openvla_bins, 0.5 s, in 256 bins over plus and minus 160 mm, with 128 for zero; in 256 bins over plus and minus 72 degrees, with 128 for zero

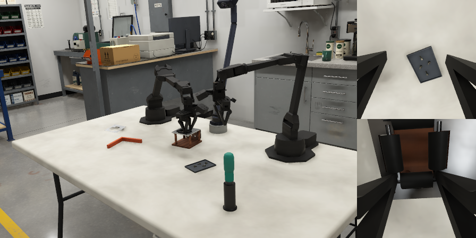R 49 55 1753, 6 96 29, 59 -26 76, 41. L 189 8 1513, 5 96 28, 12 27 -95, 62. Camera 632, -6 -96 -28

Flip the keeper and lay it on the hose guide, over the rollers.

110 110 120 128 123 127 184 128 128 128 128 128 128 240
